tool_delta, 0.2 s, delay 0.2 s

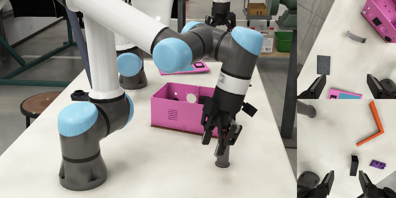R 158 490 890, -25 97 -4, 40 6 -91, 56. L 310 408 1725, 0 100 0, -93 0 -36, 85. Camera 690, -1 38 93, 100 2 0

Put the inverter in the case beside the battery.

R465533567495498509500 L500500500500500500500
